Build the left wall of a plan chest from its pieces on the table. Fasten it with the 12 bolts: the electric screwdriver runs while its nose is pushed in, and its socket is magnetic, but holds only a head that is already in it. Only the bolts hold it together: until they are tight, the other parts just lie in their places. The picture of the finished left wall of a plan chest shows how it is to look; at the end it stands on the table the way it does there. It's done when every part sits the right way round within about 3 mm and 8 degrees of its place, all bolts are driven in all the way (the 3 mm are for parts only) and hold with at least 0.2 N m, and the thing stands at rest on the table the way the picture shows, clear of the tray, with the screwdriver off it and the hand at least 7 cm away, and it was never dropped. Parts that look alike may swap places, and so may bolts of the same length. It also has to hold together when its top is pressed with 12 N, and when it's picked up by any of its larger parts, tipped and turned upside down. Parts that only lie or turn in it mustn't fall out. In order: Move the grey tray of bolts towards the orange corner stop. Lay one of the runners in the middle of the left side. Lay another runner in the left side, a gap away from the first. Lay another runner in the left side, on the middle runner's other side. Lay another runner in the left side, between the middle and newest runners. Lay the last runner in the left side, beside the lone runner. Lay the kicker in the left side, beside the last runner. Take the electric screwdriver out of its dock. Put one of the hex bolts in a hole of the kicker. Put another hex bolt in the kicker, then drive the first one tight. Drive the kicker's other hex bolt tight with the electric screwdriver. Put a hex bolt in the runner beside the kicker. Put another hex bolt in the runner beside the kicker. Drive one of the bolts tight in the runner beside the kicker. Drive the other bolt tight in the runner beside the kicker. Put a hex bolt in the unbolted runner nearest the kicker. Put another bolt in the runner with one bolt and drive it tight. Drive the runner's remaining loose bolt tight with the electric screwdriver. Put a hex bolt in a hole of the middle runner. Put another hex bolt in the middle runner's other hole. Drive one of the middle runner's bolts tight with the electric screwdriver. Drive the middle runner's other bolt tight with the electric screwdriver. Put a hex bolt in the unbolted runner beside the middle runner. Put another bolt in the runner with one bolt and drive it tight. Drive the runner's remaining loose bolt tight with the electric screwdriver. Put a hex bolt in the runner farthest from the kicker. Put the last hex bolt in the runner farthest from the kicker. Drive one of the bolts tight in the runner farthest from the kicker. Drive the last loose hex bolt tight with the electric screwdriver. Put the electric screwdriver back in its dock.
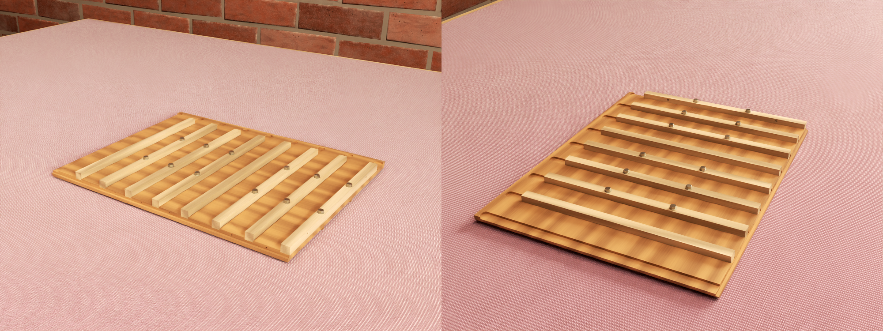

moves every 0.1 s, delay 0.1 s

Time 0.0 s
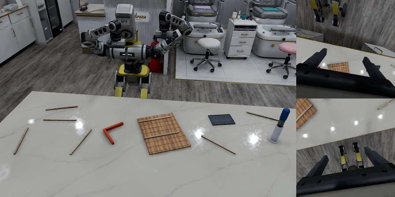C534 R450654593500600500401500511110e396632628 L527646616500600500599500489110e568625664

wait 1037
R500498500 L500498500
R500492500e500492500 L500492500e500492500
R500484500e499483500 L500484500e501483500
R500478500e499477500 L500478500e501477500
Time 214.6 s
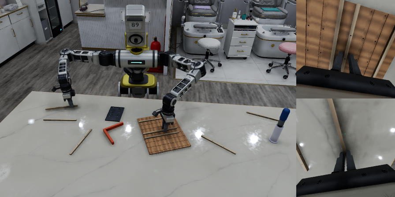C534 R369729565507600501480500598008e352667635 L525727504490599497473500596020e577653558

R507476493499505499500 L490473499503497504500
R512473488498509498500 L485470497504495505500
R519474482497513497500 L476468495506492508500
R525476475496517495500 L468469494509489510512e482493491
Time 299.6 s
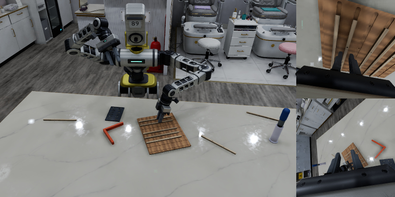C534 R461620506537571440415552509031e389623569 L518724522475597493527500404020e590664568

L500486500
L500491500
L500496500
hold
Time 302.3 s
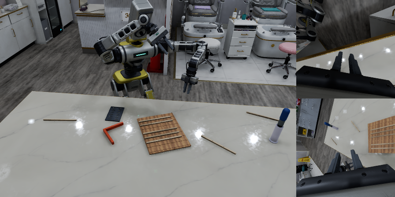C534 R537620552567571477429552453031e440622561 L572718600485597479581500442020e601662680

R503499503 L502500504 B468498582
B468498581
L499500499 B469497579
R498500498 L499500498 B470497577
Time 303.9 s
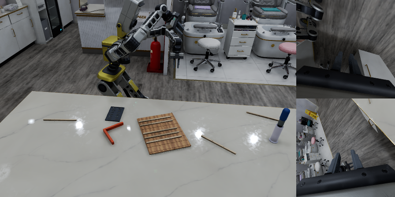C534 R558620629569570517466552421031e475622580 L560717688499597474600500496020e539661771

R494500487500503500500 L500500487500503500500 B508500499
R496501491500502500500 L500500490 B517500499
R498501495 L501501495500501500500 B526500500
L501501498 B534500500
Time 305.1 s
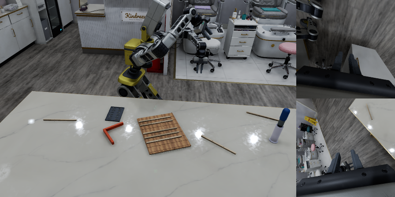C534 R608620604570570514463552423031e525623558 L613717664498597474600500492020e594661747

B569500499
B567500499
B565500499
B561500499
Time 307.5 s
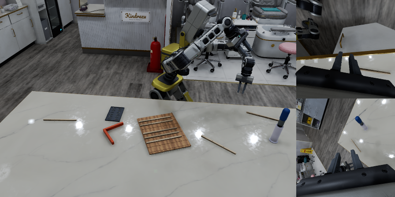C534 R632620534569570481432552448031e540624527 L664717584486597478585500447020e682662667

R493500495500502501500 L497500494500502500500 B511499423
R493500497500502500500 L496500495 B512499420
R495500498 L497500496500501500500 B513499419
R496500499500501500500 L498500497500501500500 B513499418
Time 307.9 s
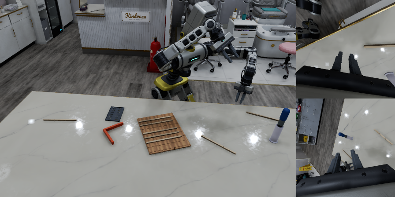C534 R605620515561570463421552468031e514625531 L649718555481597483568500427020e688662631

L498500498 B512499418
R499500499 B512499418
B512499420
R502500500 L501500501 B512500422
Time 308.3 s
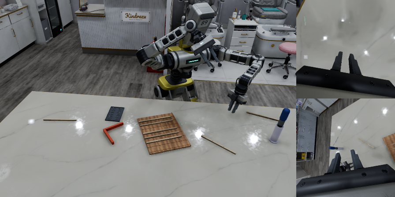C534 R575620504549570449415552489031e492625543 L628718532477597488547500412020e684662595

R504500501 L503500502 B511500425
R505499501500499500500 L505499502499499500500 B511499429
R506500500500498500500 L505500503500498500500 B510499434
R507500499500498500500 L506500503500498500500 B509499438
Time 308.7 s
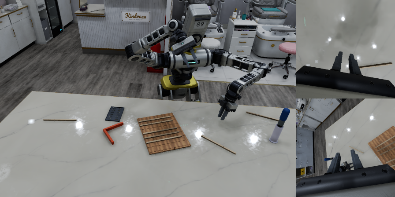C534 R551620500538570440415552507031e477625556 L608717517475597493528500404020e676662567

R509500499500498500500 L508500503500498500500 B508500443
R510500499500498500500 L509500502500498500500 B508500450
R511500497500497500500 L510500502500497500500e508496507 B507500457
R512500497500497500500 L511500503500497500500 B506500463
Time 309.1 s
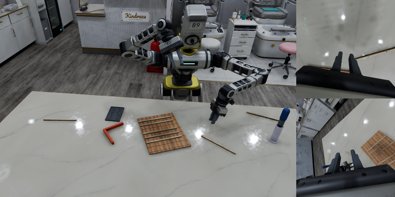C534 R535620500530570436416552517031e469624566 L594718509475597496516500401020e669662550

R513500497500497500500 L511499503500497500500 B504500470
R514500496500497500500 L512500503500497500500 B503500478
R514500496500497500500 L513500502500497500500 B502500486
R514500496500497500500 L514500502500497500500 B501500494
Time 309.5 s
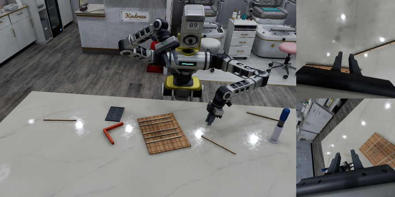C534 R532620500529570435417552520031e468623569 L591717507475597497514500401020e668661544

R515500496500497500500 L514500503500497500500
R512499497500497500500 L511500503500497500500
R507500498 L507500502500498500500
R503500499500499500500
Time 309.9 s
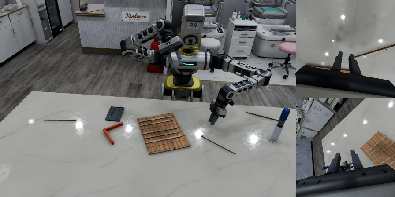C534 R537620498531571436416552517031e471623567 L596717508475597495517500402020e671661547

R501500500
hold
R500500500 L501500500
hold
hold
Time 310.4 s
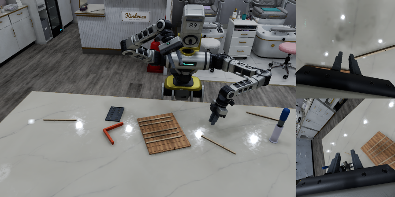C534 R537620498531571436416552516031e471623567 L596717508475597495517500402020e672661548

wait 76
B501500499
R497500501 L497500499 B505500491
R492500502500502500500 L492500498500502500500 B511500482
R487501502500503500500 L489500497500503500500 B512500481
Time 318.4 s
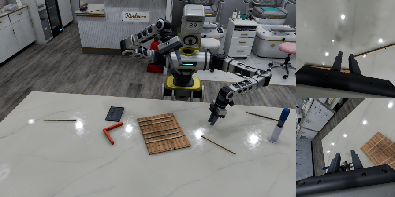C534 R533620498529570435417552519031e469623568 L591717505475597496514500401020e668661542

R493501501 B507500490
R505499500500499500500 L504500502500499500500
R512498499500498500500 L511500503500497500500
R509500497500498500500 L509500501
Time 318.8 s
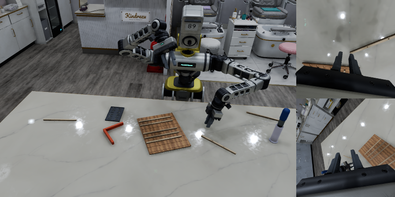C534 R531620496528570435417552521031e468623568 L590717503475597497513500401020e667661538

R504501498 L504500500
hold
hold
hold
hold
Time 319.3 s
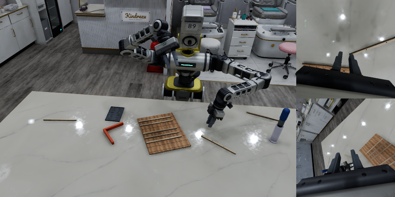C534 R532620496528570435417552520031e469623567 L591717503475597497513500401020e668662539

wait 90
L500500500500500500512
L500498499499502498500
L500495497498505496500
L499491495496509494500
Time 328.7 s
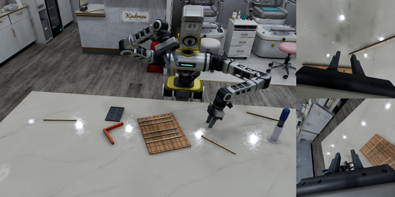C534 R532620496528570435417552520031e469623567 L591717503477597496511499401032e667661539

L498489493494513491500
L497488490493517487500
L497488487492520484500
L497491486493522483500
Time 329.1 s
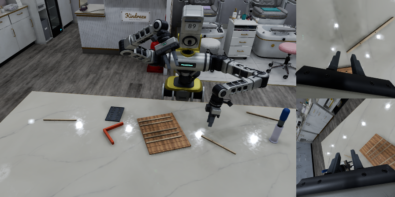C534 R532620496528570435417552520031e469623567 L590712499491599491488490401032e662657535

L497496486494522482500
L497503486495522481500
L497509486497521482500
L497515488498518484500
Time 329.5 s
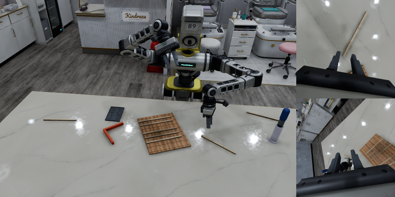C534 R532620496528570435417552520031e469623567 L588712492516597482449492414032e646653528

L498519491498515487500
L499521494499510491500
L500520496500506494500
L499517498500503497500
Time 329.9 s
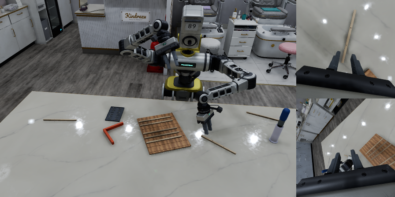C534 R532620496528570435417552520031e469623567 L588720489527594477436500423032e640655526

L499512499
L500508500
L501505500
hold
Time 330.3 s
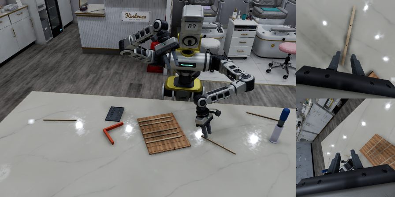C534 R532620496528570435417552520031e469623567 L588725489528593477435501424032e639658525

hold
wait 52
L500501500
L501503500
L501506500
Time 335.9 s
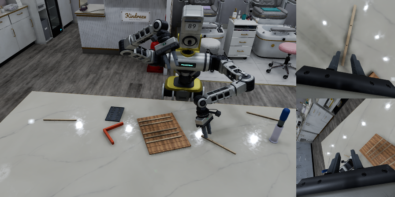C534 R532620496528570435417552520031e469623567 L588725489528593477435501424032e639658525

L501509500
L500511500e499502500
L500510500
L501507500499500500500
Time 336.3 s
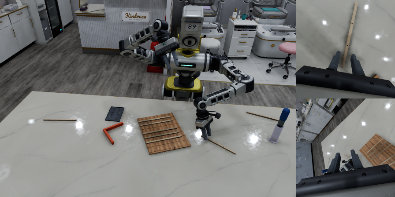C534 R532620496528570435417552520031e469623567 L588730489528593477435501424032e638659525

L501505500
L500503500500500500468
hold
hold
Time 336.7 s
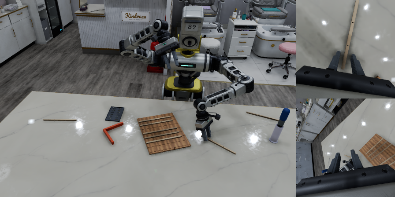C534 R532620496528570435417552520031e469623567 L588731489528593476435500424008e638660525

L500500500
R500500500500501499500
R501500500501503497500 L500497500
R501501499502505495500 L500493500
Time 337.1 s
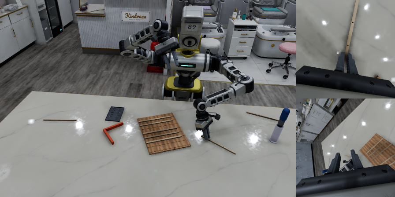C534 R532620496529570435418554522031e469623567 L588730489528593476435500424008e638660525

R502502498503508491500 L501486500500501500500
R503502498504513487500 L500479500499503500500
R503502498505517483500 L498472501498506499500
R503503498506519480500 L497468503497510498500
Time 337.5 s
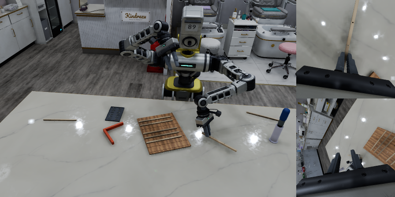C534 R533621495529569434435566539031e469624567 L588722489527592473431499428008e640655526

R503504497507520479500 L495464504495515497500
R504503497508520478500e497498500 L493463505492520496500
R505502497508520478500 L492464505490524494500
R504503497507520478500 L492466505489526492500
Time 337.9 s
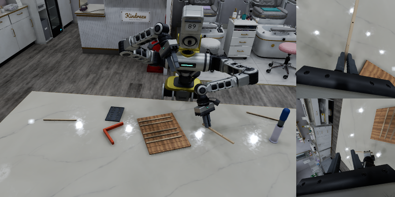C534 R535622494531567432475575561031e468623567 L585706491522587456413497451008e643646528

R504504496507520477500 L492467505489526491500
R504503497508520477500 L491465504488526490500
R504503498508520477500 L489463503487526489500
R504503498508520477500 L489462502486524487500
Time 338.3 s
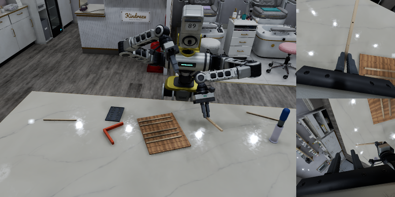C534 R536624493532564430520568571031e467625567 L581690493512574434401507489008e645637531

R504503497508519477500 L490462500486523486500e501477511
R504503497508519477500 L490462497485522485500
R504503497509519476500 L490462494484521484500
R504503497509518476500 L489463493484520483500
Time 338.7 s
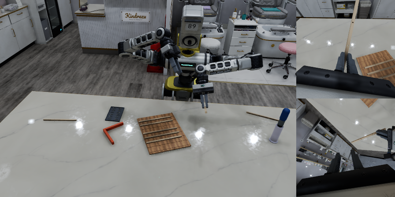C534 R538625491534561428561544566031e467626566 L576673492502555416406530518008e646628536

R504503498509518477500 L488464492483518482500
R504503498509518476500e499499502 L488464491482516481500e498482511
R505503497508518476500 L487464491482515481500
R504503497508518476500 L487465491483513483500
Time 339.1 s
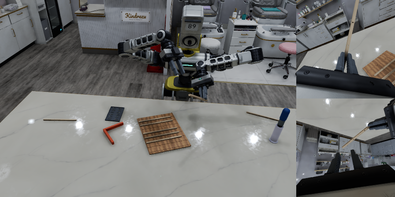C534 R540626490535559427584513552031e467626566 L572659489493535407423558527008e646623539

R504504497509518476500 L490471491485510486500
R504503497510517476500 L493478493489508489500
R504502497510517476500 L495484496492505492500
R504502497509517475500 L498490497495502495500
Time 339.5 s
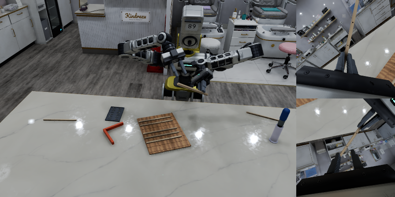C534 R542627489536556425593470523031e467627566 L568647485484517403442578523008e646618543

R504503497509517475500 L499496499498501498500e499496503
R503503497510516476500
R504503498510515476500
R504502498509514478500
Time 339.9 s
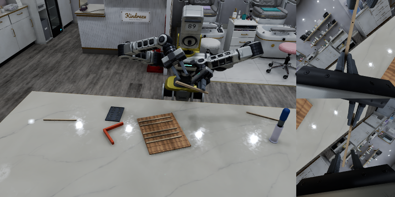C534 R544629488538553424577437495031e467629565 L567646485484516403443579522008e645617544

R503502499507512481500
R503502499505509485500
R501501499504506490500
R501501499502504495500
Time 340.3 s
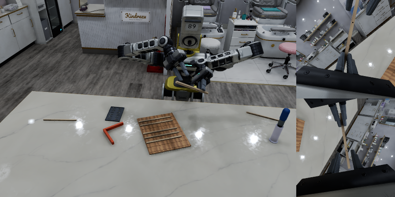C534 R545629487539551423559422479031e466630564 L567646485484516403443579522008e645617544

R501500499501502498500
R501500500
hold
hold
hold
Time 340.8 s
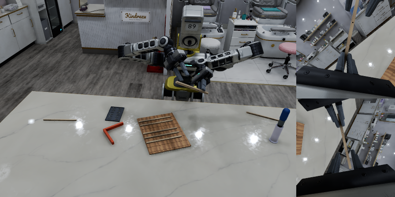C534 R545630487539551423557421477031e467630564 L567646485484516403443579522008e645617544

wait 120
R501501498
R502503495
R504506491500499500500
R506509486
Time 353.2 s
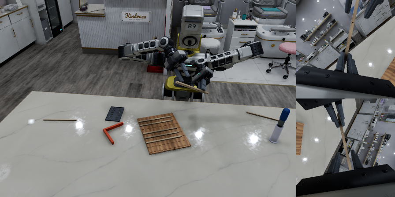C534 R546631485539551423557421477031e468630563 L567646485484516403443579522008e645617544

R507510484e507502493
R507509486499500499500
R505506491
R503504495
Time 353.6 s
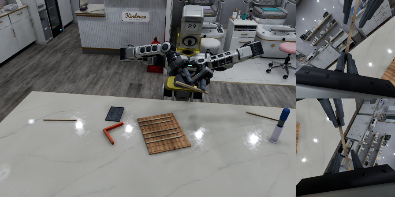C534 R549634480540550423557421478031e470631560 L567646485484516403443579522008e645617544

R501502497500500500468
hold
hold
hold
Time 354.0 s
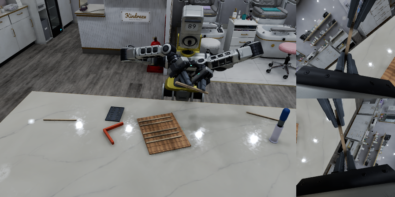C534 R549635478540550423557421478009e471632559 L567646485484516403443579523008e645617544

L500500500500500500523
hold
hold
hold
hold
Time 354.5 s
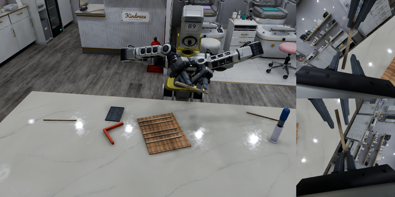C534 R549635478540550423557421478009e471632559 L567646485484516403443579523031e645617544

hold
L500500501
L500499504
L502499510
L505499516
R500501501500499502500 L509499520501501500500
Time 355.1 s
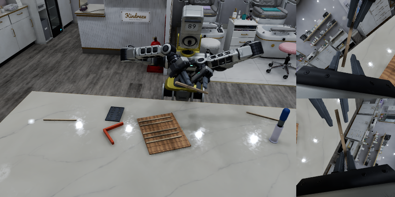C534 R549635478540550423557421478009e471632559 L568646488484516403443579523031e646617544

R499504502500498504500 L515500522503501498500
R498509504500497508500 L523503521506502496500e526498517
R497515506500495513500 L530507518508503495500
R496520508500492518500 L537511514510504493500
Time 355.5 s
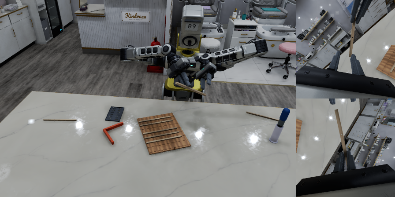C534 R548639480537554425567428481009e471631559 L578647498482525405448580531031e658616551

R493526510500489522500 L543513509512505492500
R491529512500487525500 L545513506513505492500e551528532
R491530512500486526500 L545512506513506492500
R490530512501485526500 L545513507512507491500
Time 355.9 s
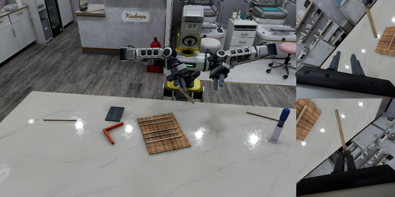C534 R545651485529566431590457497009e469632560 L597653502478544413461578549031e680629565

R489531512503484526500 L546516508512507492500
R489531512503483525500 L545517510512507492500
R490530513504482524500e501498500 L544517511512507492500
R491529512504482524500 L543518511512507493500
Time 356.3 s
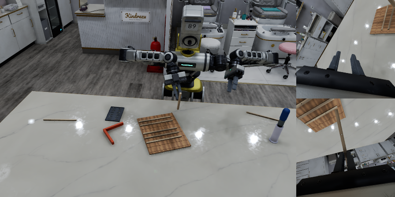C534 R540665490518578440598494521009e469632560 L617660506475561425476571566031e692649577

R491529512505481523500 L544522510512507493500
R491530512506481522500 L544524509511507493500
R491530513507480521500 L543524509511507493500
R491530513508479521500 L542524510511508493500
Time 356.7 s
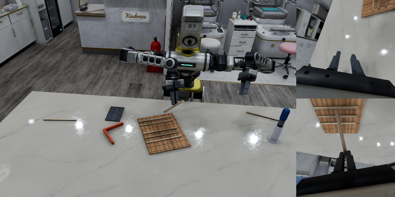C534 R536678496506586450584522549009e470633559 L636670511474575440490560579031e696665587

R491530513508479520500 L539525511511508494500
R491530514509478519500 L538525512511507495500
R490530514510478518500 L540523513511507495500
R490530514511478517500 L541522513510508495500e498515509
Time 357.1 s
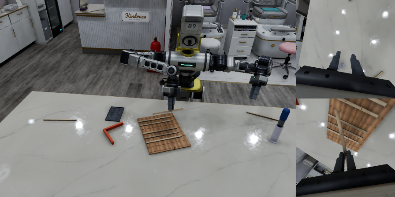C534 R532689501496592461559534573009e471635557 L651679516473585454502548588031e696672592

R490531514512477517500 L540522512510508495500
R490530513513477516500e507505493 L540523512510508495500
R491529512513477514500 L542524513510508496500
R491529512514477513500 L542526514510507496500e501497511
